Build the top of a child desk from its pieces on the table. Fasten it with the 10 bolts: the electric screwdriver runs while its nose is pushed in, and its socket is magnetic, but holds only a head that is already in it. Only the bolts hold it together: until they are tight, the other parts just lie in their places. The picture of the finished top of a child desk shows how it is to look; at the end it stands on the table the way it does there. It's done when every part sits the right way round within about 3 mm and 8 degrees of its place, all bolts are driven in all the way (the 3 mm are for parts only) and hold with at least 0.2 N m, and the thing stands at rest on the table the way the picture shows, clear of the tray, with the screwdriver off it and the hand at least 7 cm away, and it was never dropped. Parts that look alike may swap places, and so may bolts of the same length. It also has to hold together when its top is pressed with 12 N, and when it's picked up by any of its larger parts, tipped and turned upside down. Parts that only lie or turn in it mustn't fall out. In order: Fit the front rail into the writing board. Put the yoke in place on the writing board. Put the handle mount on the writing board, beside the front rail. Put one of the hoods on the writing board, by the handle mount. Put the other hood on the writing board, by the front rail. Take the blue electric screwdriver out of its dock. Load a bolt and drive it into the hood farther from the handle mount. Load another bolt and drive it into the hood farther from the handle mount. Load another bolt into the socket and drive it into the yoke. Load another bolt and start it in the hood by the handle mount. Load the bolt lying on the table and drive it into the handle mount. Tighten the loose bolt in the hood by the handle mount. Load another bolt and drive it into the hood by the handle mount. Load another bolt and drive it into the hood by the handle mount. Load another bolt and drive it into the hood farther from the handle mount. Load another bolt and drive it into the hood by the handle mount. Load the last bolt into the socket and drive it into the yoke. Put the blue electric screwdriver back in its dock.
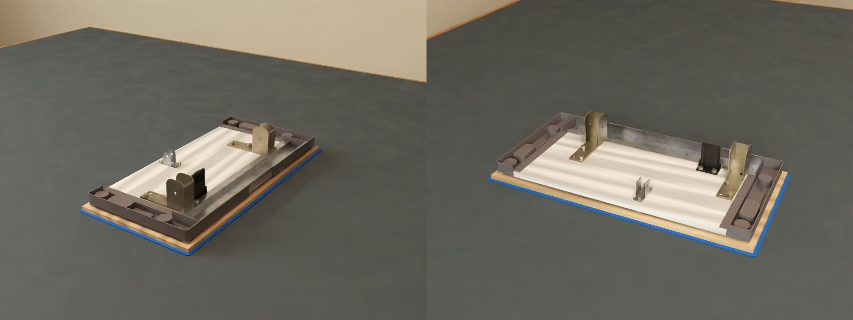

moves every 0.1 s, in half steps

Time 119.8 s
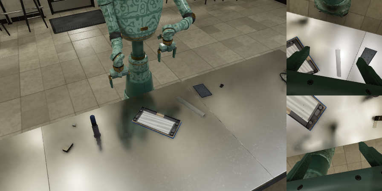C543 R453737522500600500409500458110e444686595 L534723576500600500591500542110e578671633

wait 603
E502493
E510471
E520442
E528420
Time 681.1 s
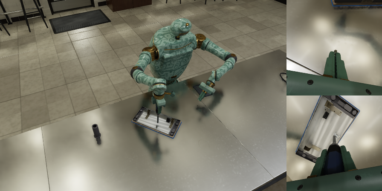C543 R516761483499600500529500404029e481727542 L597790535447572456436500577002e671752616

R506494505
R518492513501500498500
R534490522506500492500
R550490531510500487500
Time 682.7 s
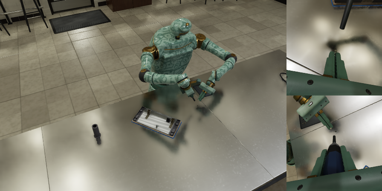C543 R576757519541585534533521408029e495731539 L597790535447572456436500577002e671752616

R545506531507500490500
R529510519503500493500
R515508511502500496500
R506504505
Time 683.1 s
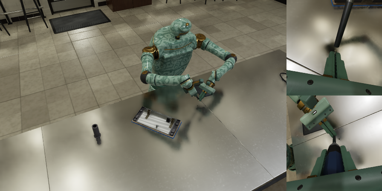C543 R582759523544582536534522409029e498734539 L597790535447572456436500577002e671752616

hold
R499498502
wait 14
R499498502
R498504504
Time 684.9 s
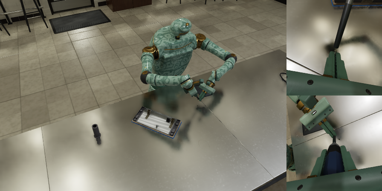C543 R582760523544582536534522409029e498734539 L597790535447572456436500577002e671752616

R498510505
R499510506 L499496502
R502508505502502501500
R502504505505510504500
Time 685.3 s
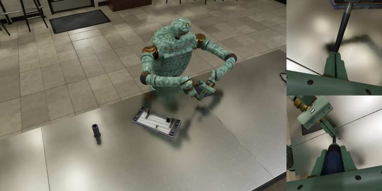C543 R583763524544582536533523408029e497736539 L597790535447572456436500577002e671752616

R501500503511522509500
R501500503526548520500 L499498502500500500500
R501500503540574533500
R501498503545584538500
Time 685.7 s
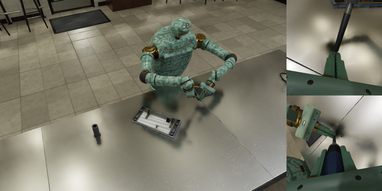C543 R583763524544582536487546412029e496733539 L597791536447573456436500577002e671752616

R501498503545582536500
R499498502537566530500e497470503
R499498502522542519500
R501496503494490495500
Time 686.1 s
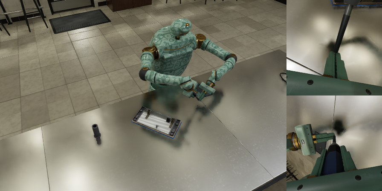C543 R583763524544582536447556436029e496727539 L597790535447573456436500577002e671752616

R501496503468440473500
R499498502457418463500
R499500502455418462500
R499500502458424466500
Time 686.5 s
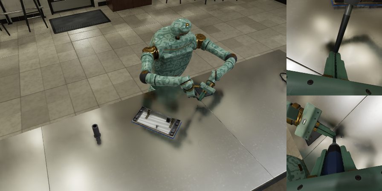C543 R583763524544582536508537407029e497733539 L597790535447573456436500577002e671752616

R501498503468440474500
hold
R499498502502502501500
R499498502505510502500
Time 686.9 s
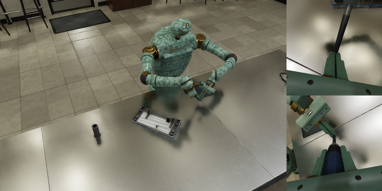C543 R583763524544582537525528407029e498736539 L597790536447573456436500577002e671752616

R499498502
R499498502500502500500
hold
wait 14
L499498502500500500515
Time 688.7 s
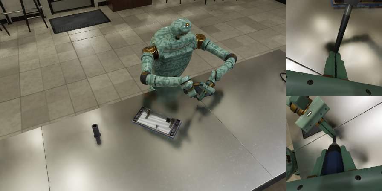C543 R583763524544582536524528407029e497736539 L597790536447573456436500577002e671752616

L499498502500500500513
hold
hold
hold
R497492501 L501496503
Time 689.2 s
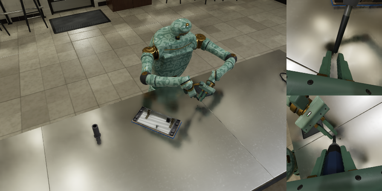C543 R583763524544582536524528407029e497736539 L597790536447573456436500577015e671752616

R491486496 L505492504
R483480488499500502500 L507488508503496499500
R472478479493500506500 L509488509510492493503
R457478470489500510500 L508494506518484489500
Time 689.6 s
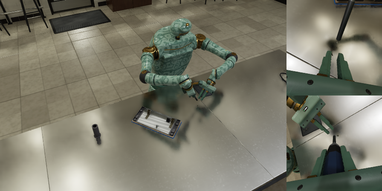C543 R579760521542584534524526406029e496733539 L598788537450575457434498575015e672749616

R441482460484500515500 L501502503528476482496
R430484451481498518500 L496510500537468475500
R422486445479498521500 L494514499544464470495
R415484440479500523500 L493514501545460468504
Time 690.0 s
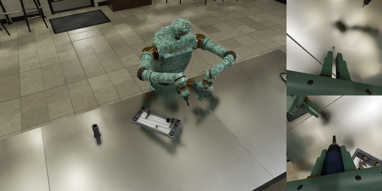C543 R563757509528594521521515403029e493727540 L598791537476594474416493554009e663739606

R413482439479502523500 L493512501545462468500
R415482440480502526500 L493510501539466472500
R421484442484502526500 L493506501530474478500
R425488447485500524500 L495504502520482485500
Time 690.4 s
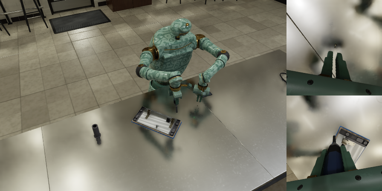C543 R544754495511599508518506402029e491722541 L597793537498600498405498531009e645731595

R438496457487500520500 L497502501512490492500
R457506470491502516500
R475512482493502510500 L499498502501500498500
R488514492
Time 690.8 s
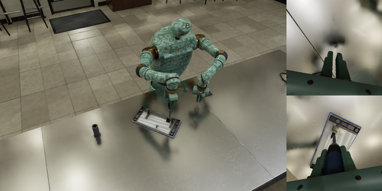C543 R536756489501600502517502401029e490722541 L597794537500600502404500529009e640730593

R496510500
hold
hold
hold
hold
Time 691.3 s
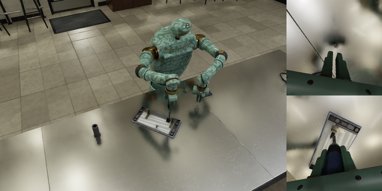C543 R536757489501600502517502401029e490723541 L597794537500600501404500529009e640730593

hold
hold
hold
hold
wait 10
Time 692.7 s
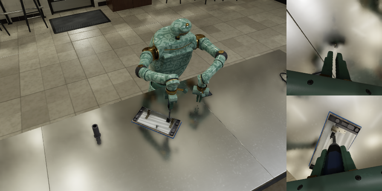C543 R536757489501600502517502401029e490723541 L597794537500600501404500529009e640730593

hold
hold
hold
hold
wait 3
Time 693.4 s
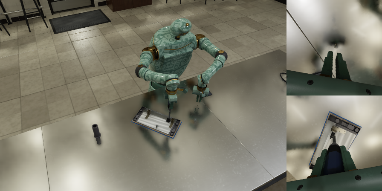C543 R536757489501600502517502401029e490723541 L597794537500600501404500529009e640730593

hold
hold
hold
hold
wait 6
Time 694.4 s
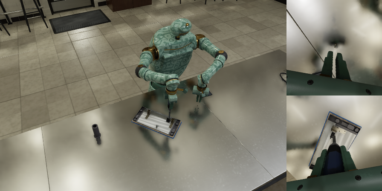C543 R536757489501600502517502401029e490723541 L597794537500600501404500529009e640730593

hold
hold
hold
hold
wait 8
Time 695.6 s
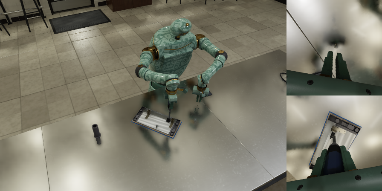C543 R536757489501600502517502401029e490723541 L597794537500600501404500529009e640730593

hold
hold
hold
hold
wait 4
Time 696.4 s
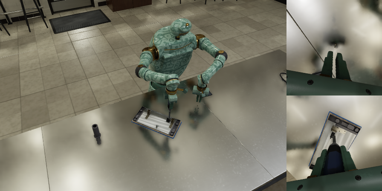C543 R536757489501600502517502401029e490723541 L597794537500600501404500529009e640730593

hold
hold
hold
hold
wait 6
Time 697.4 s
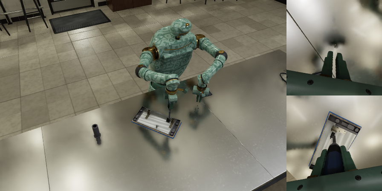C543 R536757489501600502517502401029e490723541 L597794537500600501404500529009e640730593

hold
hold
hold
hold
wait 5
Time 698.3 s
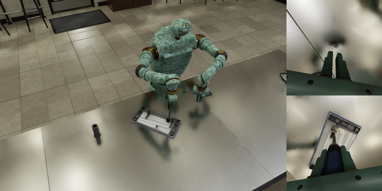C543 R536757489501600502517502401029e490723541 L597794537500600501404500529009e640730593

hold
hold
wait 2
R499498502 L499500502
R499500502 L499512502
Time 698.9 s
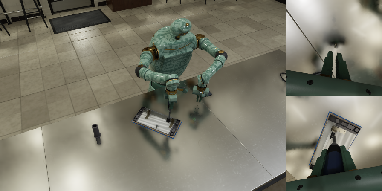C543 R536758489501600502517502401029e490723541 L596794537500600501404500529009e640730593

R499502502 L499524502
R498506504 L500534500500498500500
R498510504 L501538498
R500516504 L498526499
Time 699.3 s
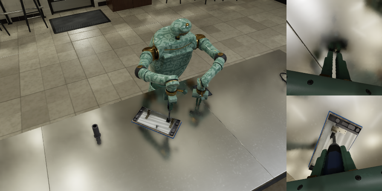C543 R536760489501600502517501401029e489724541 L597802536500600502404500528009e639735593

R500518504 L497514501
R501520503
R499518502 L499500502
R499512502
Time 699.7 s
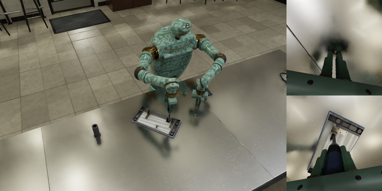C543 R536765490501600502517502401029e487727541 L596803536500600501404500528009e639736593

R500506500 L499500502498500499491
R502504501
R501502503
R499502502
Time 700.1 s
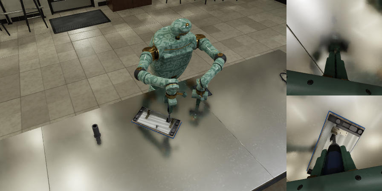C543 R536766490501600502517501401029e487728541 L596803536501600501404500528002e639736593

R499502502
hold
R499500502
hold
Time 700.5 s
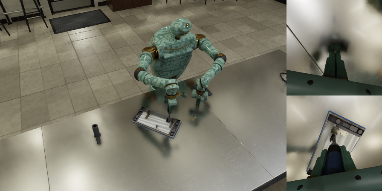C543 R536767490501600502517502401029e487729541 L596803536501600501404500528002e639736593

hold
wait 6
R501500503 L499498502
R502506501 L499492502499500502500
R500508500 L500484500496504505500
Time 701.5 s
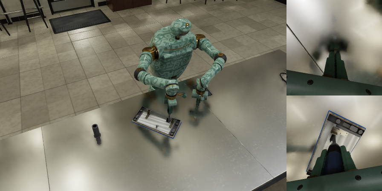C543 R536768490500600502517502401029e487729541 L596802536500600501404500528002e640735593

R500510500500500500500 L503478499490510507500
L503478497479518512500
L503478497469526521500
R501506503 L504480500461534528500
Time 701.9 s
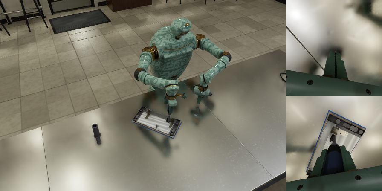C543 R536768490500600502517502401029e487729540 L597797536487598483410495544002e650736597

L504480500455540532500
R499506502 L503480499453540531500
L500480500456538530500
L499480502462534527500
